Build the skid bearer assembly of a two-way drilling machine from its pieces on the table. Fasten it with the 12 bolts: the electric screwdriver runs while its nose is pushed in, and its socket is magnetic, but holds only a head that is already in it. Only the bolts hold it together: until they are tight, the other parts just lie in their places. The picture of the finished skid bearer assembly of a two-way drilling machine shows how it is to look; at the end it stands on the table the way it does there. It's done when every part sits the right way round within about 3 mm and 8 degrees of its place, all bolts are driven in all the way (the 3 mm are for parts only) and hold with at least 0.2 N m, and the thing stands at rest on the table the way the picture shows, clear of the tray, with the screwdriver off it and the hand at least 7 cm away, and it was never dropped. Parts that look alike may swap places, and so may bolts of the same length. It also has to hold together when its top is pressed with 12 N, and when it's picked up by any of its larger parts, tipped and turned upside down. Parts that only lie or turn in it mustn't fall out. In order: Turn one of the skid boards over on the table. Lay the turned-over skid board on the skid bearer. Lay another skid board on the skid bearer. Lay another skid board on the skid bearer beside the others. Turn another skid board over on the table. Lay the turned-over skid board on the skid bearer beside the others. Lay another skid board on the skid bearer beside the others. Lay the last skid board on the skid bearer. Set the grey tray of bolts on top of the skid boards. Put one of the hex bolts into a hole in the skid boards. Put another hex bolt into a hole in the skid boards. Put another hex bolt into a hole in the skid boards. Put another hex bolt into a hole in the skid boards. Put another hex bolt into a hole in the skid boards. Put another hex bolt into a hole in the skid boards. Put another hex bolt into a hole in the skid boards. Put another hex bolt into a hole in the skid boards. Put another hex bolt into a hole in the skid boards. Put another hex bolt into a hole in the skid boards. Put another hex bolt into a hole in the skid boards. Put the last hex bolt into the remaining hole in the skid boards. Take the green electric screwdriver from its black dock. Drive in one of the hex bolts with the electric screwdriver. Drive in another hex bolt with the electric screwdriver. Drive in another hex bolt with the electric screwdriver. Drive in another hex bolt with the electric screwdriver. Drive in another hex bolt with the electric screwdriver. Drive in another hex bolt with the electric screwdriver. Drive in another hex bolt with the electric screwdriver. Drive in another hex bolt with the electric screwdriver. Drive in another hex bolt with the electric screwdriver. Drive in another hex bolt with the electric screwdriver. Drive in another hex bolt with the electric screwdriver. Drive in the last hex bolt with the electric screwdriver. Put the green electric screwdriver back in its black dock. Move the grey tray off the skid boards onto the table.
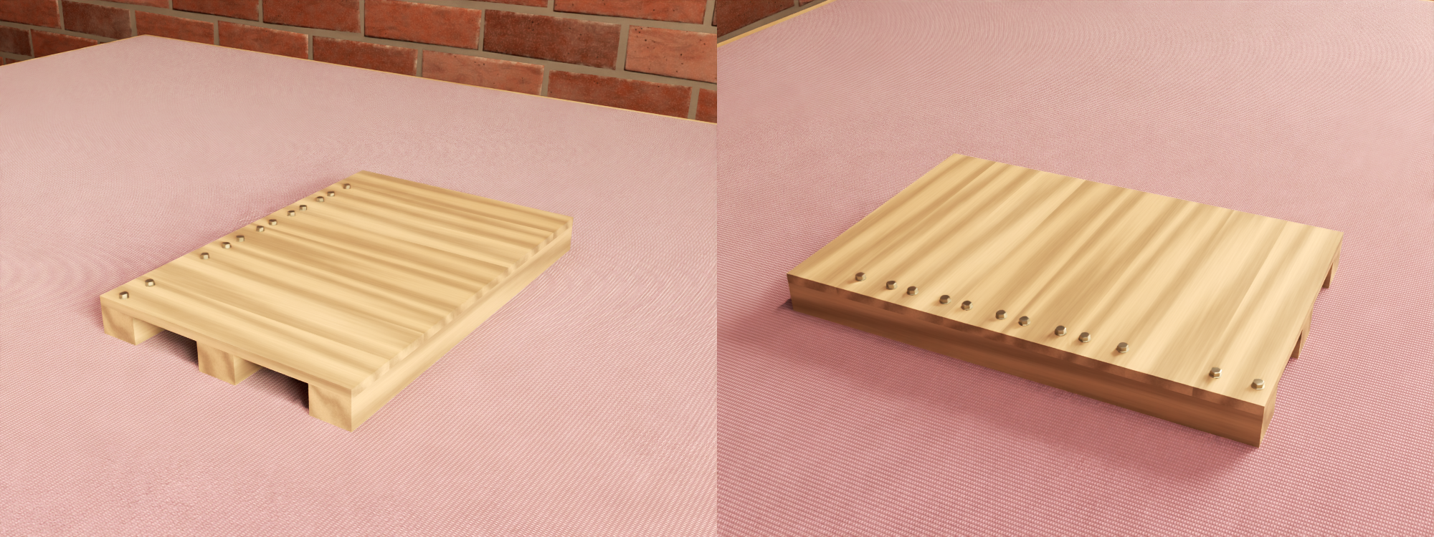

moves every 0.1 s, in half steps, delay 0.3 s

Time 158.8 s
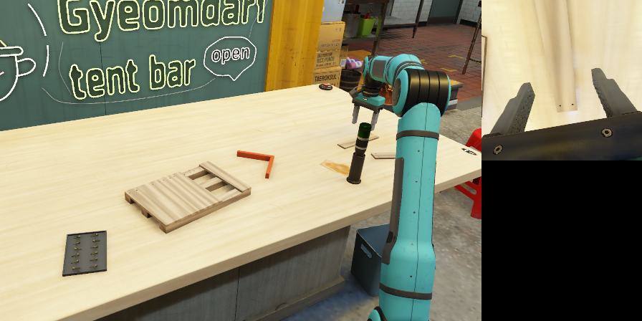C528 R634667646500600500436500577070

R502506501
hold
hold
hold
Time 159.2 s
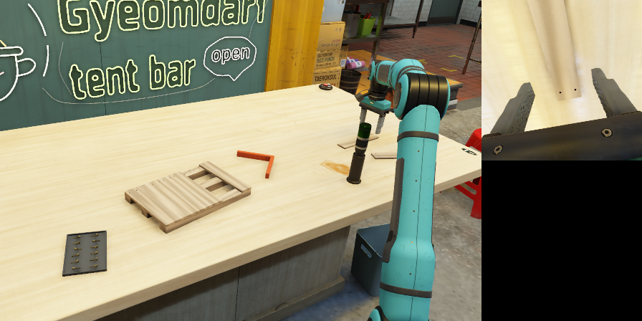C528 R639671650501600500440500580070

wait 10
R501498498502500501478
R499502498
R497508497
R497520497
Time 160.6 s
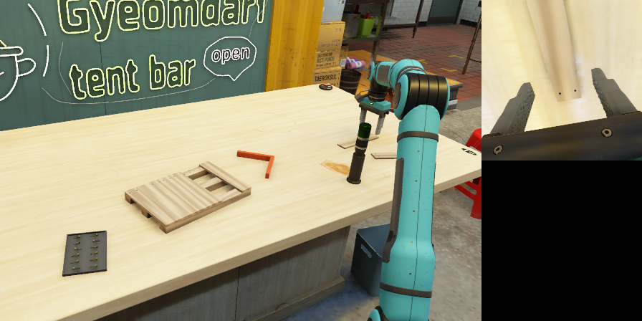C528 R639672650501600500440500580061

R497528497
R497532497
R497528495
R497520495
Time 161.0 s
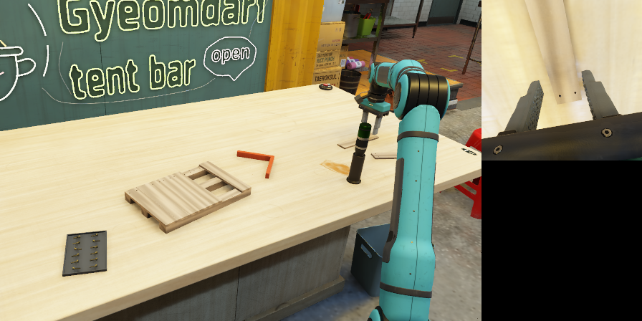C528 R639675650500600501440500580048

R499512498500502500500
R499506498
hold
R499500496500500500500
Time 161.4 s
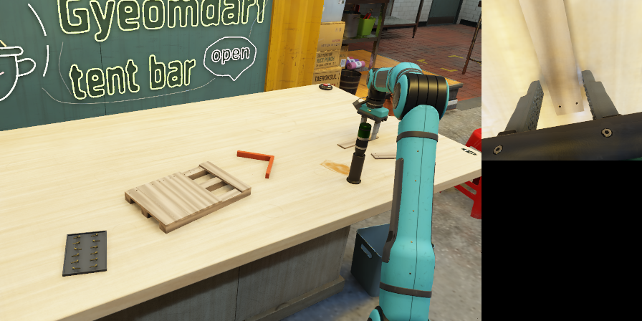C528 R638679649500600501440500580048

hold
hold
R501496498
hold
hold
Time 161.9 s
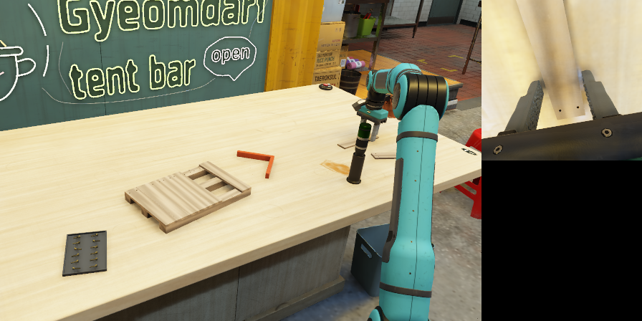C528 R638680649500600501441500580048

hold
hold
hold
hold
hold
R501498498
R501500498
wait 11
R501496498500500500474
hold
hold
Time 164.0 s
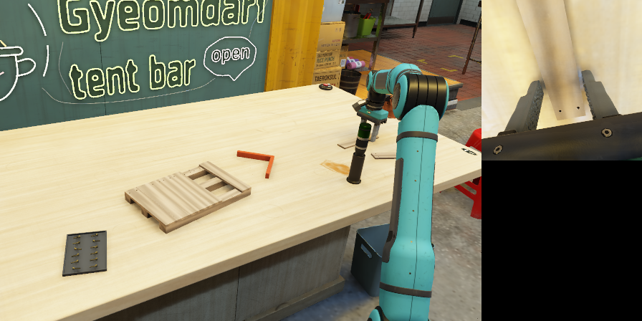C528 R638680649500600501441500580048

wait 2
R499490498
R499480498
R499470498
R498464499
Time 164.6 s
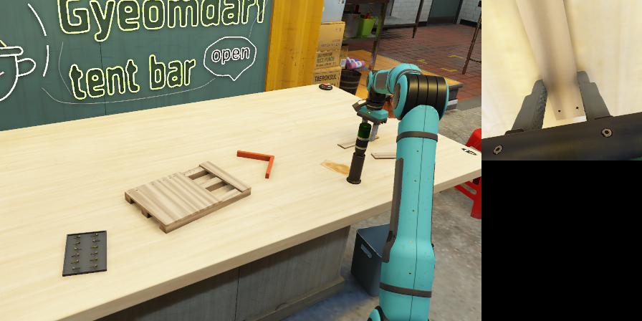C528 R638680649500600500441500580037

R500466500
R500472500
R501482498
hold
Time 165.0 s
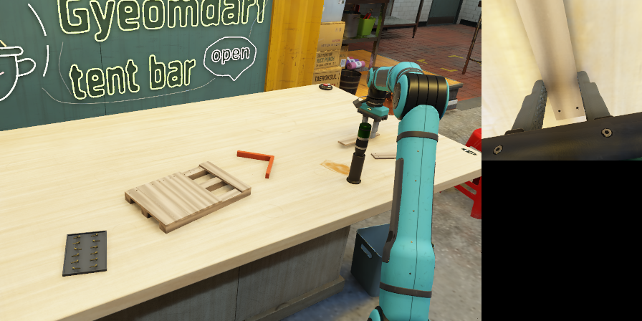C528 R638676650500600501441500580037

hold
hold
hold
hold
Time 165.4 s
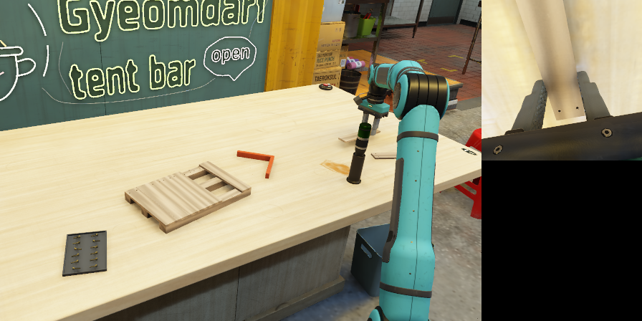C528 R638674650500600500440500580037

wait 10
R495494496
R488490492500496500500
R472482483500492500500
R451472469500486500500
R428466454500480500500
R407460439500474500500
R396460430500468500500
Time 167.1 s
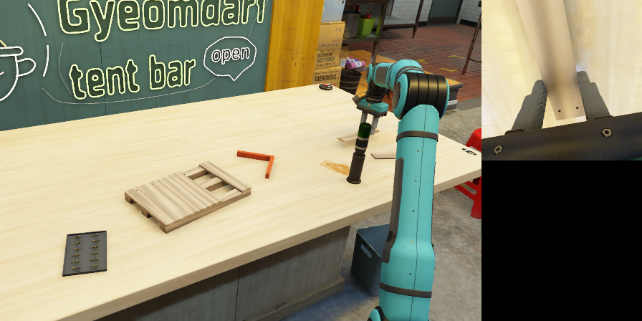C528 R635672648500600500438500578037

R391466424500466500500
R387472423499466502500
R387474425499466502500
R386476427499466502500
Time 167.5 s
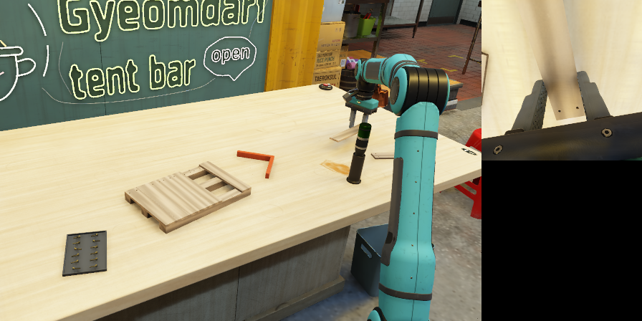C528 R617666636501600501424500565037

R384480428500466500500
R384484428500466500500
R384486426500466500500
R387486425499466502500
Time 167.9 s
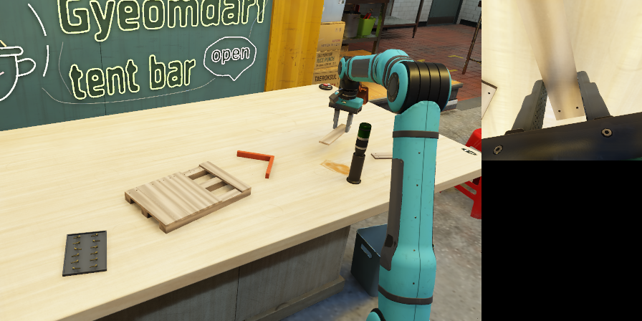C528 R600663625501600501414500551037

R388486421499466502500
R388486421499466502500
R386486419499466502500
R386484419499466502500
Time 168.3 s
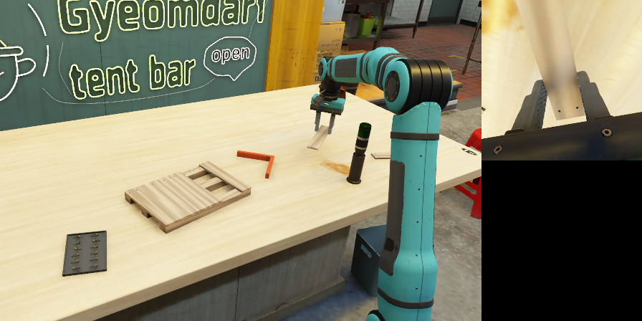C528 R579661612501600501405500531037

R386486419499466502500
R388488421499466502500
R385490422500466500500
R385492424500466500500
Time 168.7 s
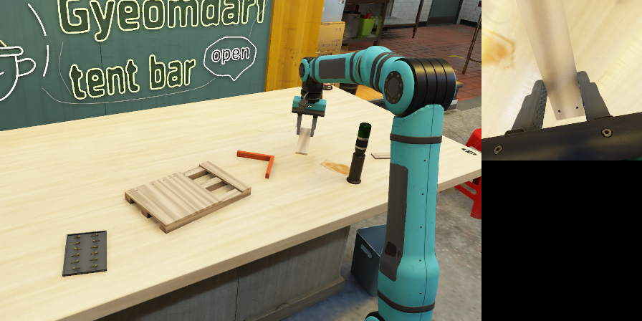C528 R563659600500600501401500514037

R382494426500464500500
R382496426499464502500
R383500424499466502500
R383502422499466502500
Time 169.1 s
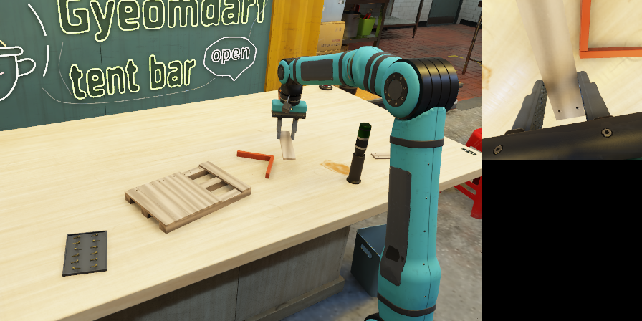C528 R544658588501600501400501494037

R386502420499466502500
R385502422499466502500
R387504423499466502500
R387508425499466502500
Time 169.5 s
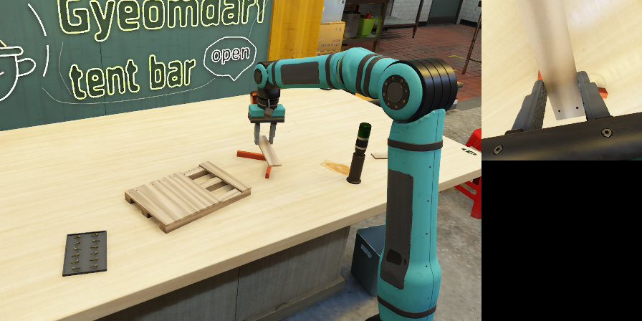C528 R525659575500600501403501475037

R386510427498466501500
R386512427498466501500
R386514427498466501500
R388518427499466502500
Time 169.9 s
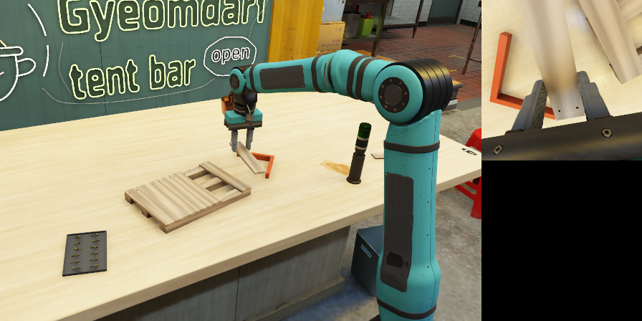C528 R507660563500600501410500456037

R393522433499468502500
R403530440500472500500
R424536453500478500500
R446536465499484502500
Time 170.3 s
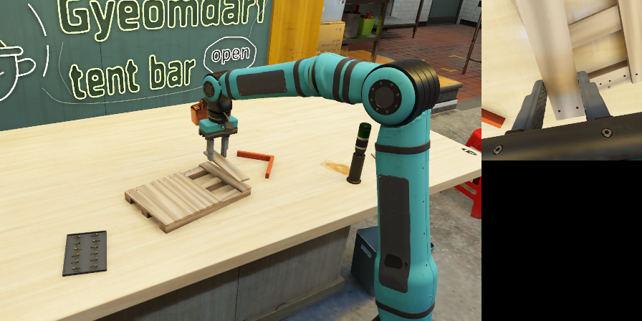C528 R488663551500600501420500439037

R471528479
R486518490
R497508497
hold
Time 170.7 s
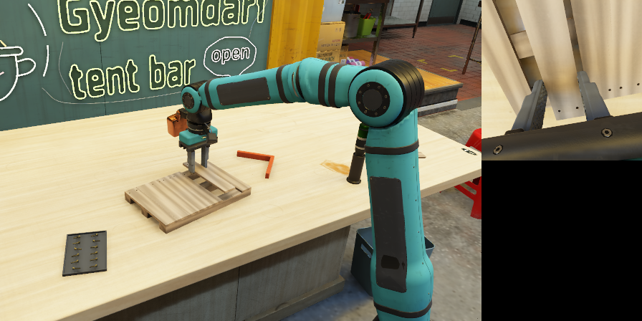C528 R477669544500600501427500431037

hold
hold
hold
hold
hold
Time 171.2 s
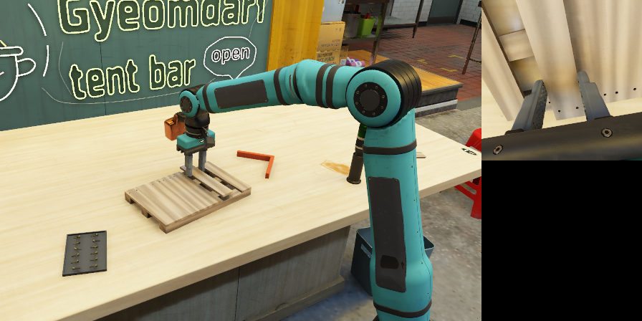C528 R477671544499600500428500431037

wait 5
R501502498
R501506498
R502510499
R502510501
R502508501
R502506501
R500504500
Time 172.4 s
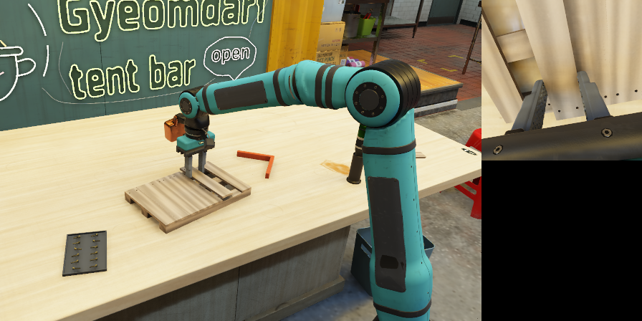C528 R477672544499600500428500431037

R499502498
hold
R499500496
R501498498500500500500
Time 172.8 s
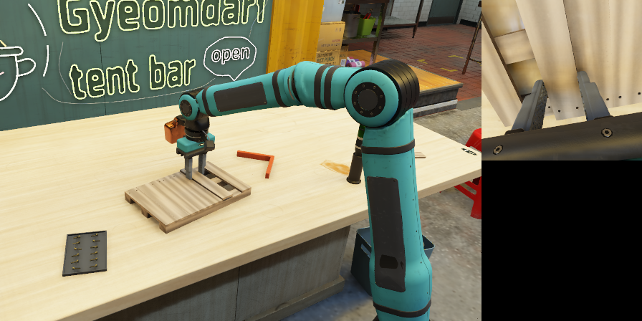C528 R477674544499600500428500431037

hold
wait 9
R499498498500500500515
R499498498500500500507
hold
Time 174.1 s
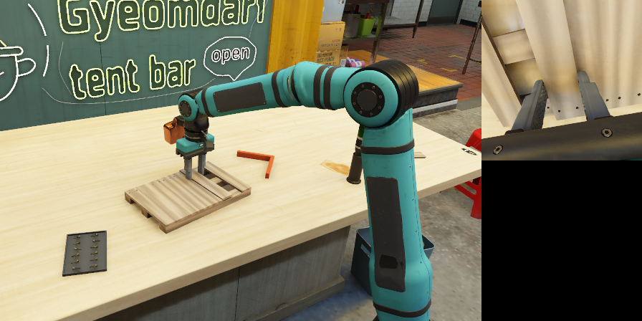C528 R476674544499600501428500431037

hold
R502498499
hold
hold
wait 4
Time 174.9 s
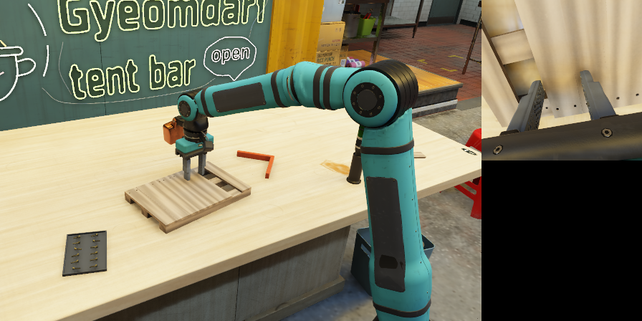C528 R476674544500600501428500431044

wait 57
R502494501
R502488501
R510476503500498500500
R522462504500496500500
R542450512500494500526
R567442522500490500500
R590446533500486500500
R608458538500482500500
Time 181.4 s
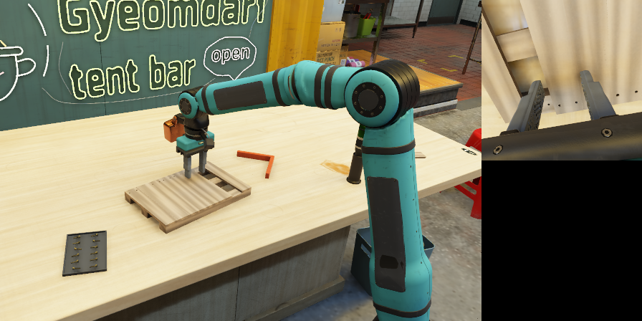C528 R478670544500600500429500430044

R619470543500480500500
R626478547500480500500
R631482551500480500500
R633484552500478500500
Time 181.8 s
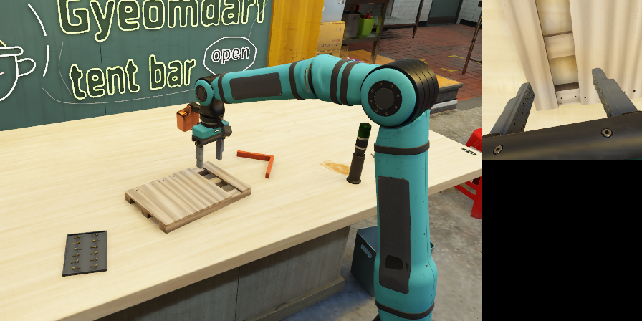C528 R492662550499600500435500424070

R633486552501478498500
R633486552501478498500
R633486552502480499500
R635486550502480499500
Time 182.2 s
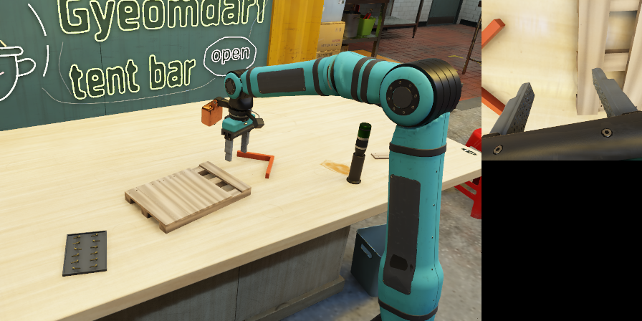C528 R513660558499600500444499417070

R635486552501478498500
R632488555501478498500
R629492557501478498500
R628496554501480498500
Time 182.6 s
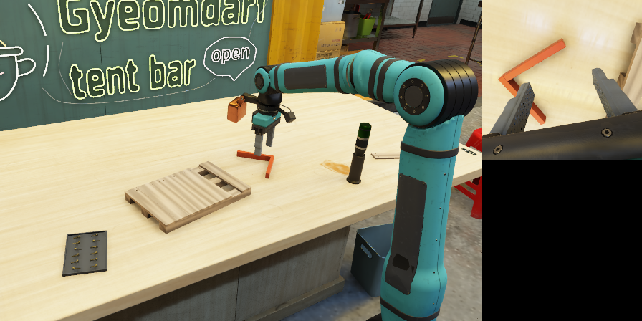C528 R537658568499600501456500410070

R631496551501478498500
R633494552501478498500
R633496552500478500500
R631502551501480498500
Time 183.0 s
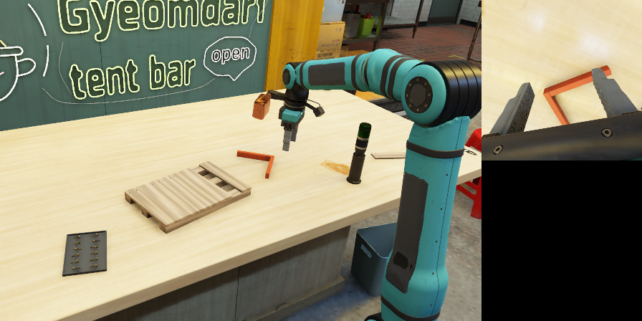C528 R556657576499600500466500406070

R628506552501480498500
R626506552501480498500
R628506554501478498500
R630504553502478499500
